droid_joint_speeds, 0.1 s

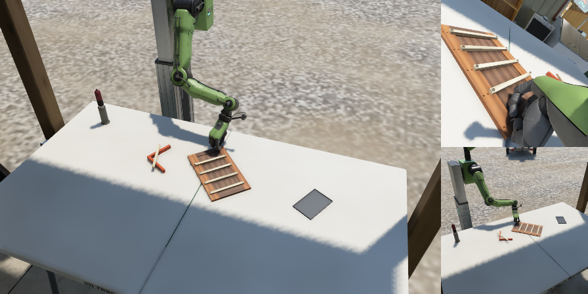R joints 2 36 77 -92 106, 358 -528 16, 0 -1 -100, -37 -93 1, 0, tips 11 39 106, 25 52 107, 7 44 76, -10 41 67. Torso joints 763. Base. Camera 821 -1827 1197, -25 72 -65, 95 32 -1

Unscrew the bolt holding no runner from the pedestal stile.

[0.00, 0.00, 0.01, -0.01, 0.00, 1.00, 0.011, 0.001, 0.001, 0.000, 0.000, 0.000, 0.000, 0.000, 0.000, 0.000, 0.000, 0.000, 0.000, 0.000, 0.000, 0.00]
